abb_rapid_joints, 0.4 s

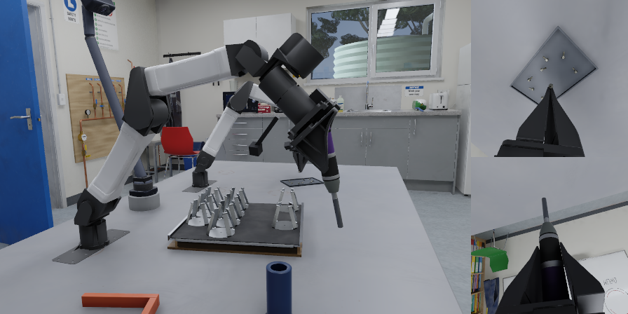R joints 3 36 44 57 90 6, 602 -267 214, 69 4 -72, 2 100 7, 33. L joints -25 32 78 64 89 40, 439 442 55, 11 3 -99, -90 43 -8, 1. Camera 672 -941 344, -34 93 -16, 94 34 -3
T_ROB_R: MoveAbsJ [3.0,36.1,43.7,56.6,89.9,5.9], vmax, fine, tool0;
T_ROB_R: g_MoveTo 32.9;
T_ROB_L: MoveAbsJ [-25.0,31.9,78.2,63.6,88.9,39.8], vmax, fine, tool0;
T_ROB_L: g_MoveTo 1.5;

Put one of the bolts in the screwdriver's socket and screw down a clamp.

T_ROB_R: MoveAbsJ [11.7,33.7,51.9,45.6,89.9,9.1], vmax, fine, tool0;
T_ROB_R: g_MoveTo 22.9;
T_ROB_L: MoveAbsJ [-24.9,18.8,108.1,38.7,68.3,63.9], vmax, fine, tool0;
T_ROB_L: g_MoveTo 0.0;
